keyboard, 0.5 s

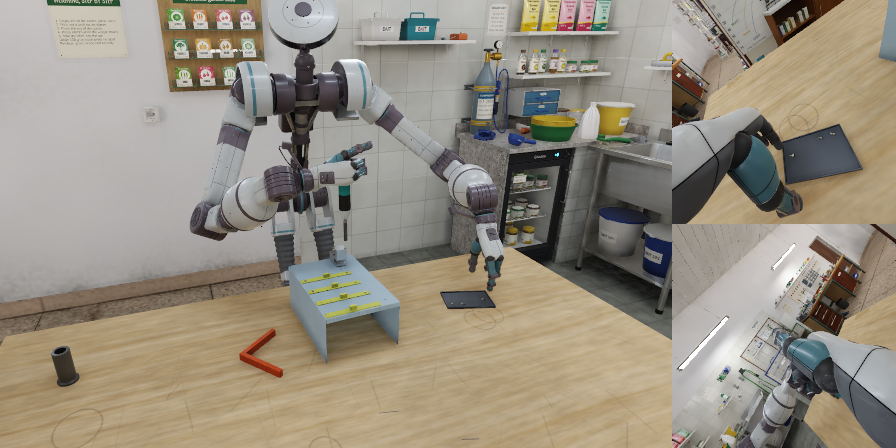R 71 317 1288, 61 -3 79, 79 -3 -61, 0, tips 84 118 98, 32 50 83, 7 49 83. L 452 684 1268, -7 99 12, -29 -14 95, 54, tips 22 -7 154, 22 -108 155, 8 -55 93. Base. Camera 752, 0 37 93, 100 1 0

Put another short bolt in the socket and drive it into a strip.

L> d10 r6 s10 k4 e3 x26 thumb 2 -14 -19 index 4 17 -18
